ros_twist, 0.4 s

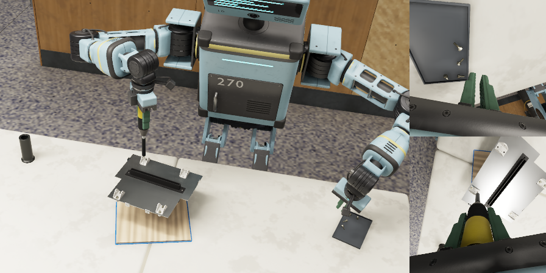R 399 -293 306, 0 0 -100, 82 57 0, 35. L 368 388 54, -37 -8 -93, -46 -85 26, 9. Base. Camera 1718 47 1291, -79 -8 -60, -16 98 7

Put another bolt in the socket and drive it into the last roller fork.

right_twist: {linear: {x: 0.000, y: 0.000, z: 0.000}, angular: {x: 0.00, y: 0.00, z: 0.00}}
right_gripper: {position: 0.025}
left_twist: {linear: {x: -0.016, y: 0.134, z: -0.024}, angular: {x: 0.59, y: 0.02, z: 0.25}}
left_gripper: {position: 0.010}
cmd_vel: {linear: {x: 0.000, y: 0.000}, angular: {z: 0.000}}
